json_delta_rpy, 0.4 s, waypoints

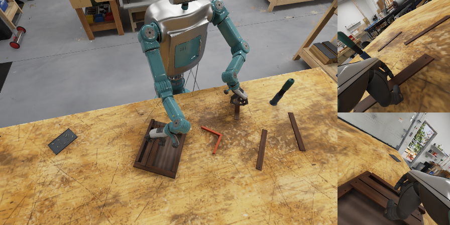R 525 -486 73, 4 -25 -97, -74 -66 14, 21, tips 16 22 106, 17 72 108, 7 44 74. L 569 108 27, 10 -11 -99, -74 -67 0, 13, tips 18 -27 107, 17 -66 108, 7 -44 63. Base. Camera 894 -604 961, -47 27 -84, 54 84 -3

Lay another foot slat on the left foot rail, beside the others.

{"right": {"thumb": {"thumb_x": -0.1, "thumb_y": -0.1, "thumb_z": 0.0}, "index": {"index_x": 0.2, "index_y": 0.4, "index_z": 0.0}, "middle": {"middle_x": 0.0, "middle_y": 0.0, "middle_z": 0.1}}, "left": {"position": {"x": -0.9, "y": 1.8, "z": 1.8}, "rotation": {"roll": 0.0, "pitch": 0.0, "yaw": -1.5}, "grip": 0.00, "thumb": {"thumb_x": -0.3, "thumb_y": -6.6, "thumb_z": -2.2}, "index": {"index_x": 1.1, "index_y": 7.0, "index_z": -3.0}, "middle": {"middle_x": 0.0, "middle_y": 0.0, "middle_z": -0.2}}, "base": {"forward": -0.1, "left": -0.3, "turn_left": 0.0}}
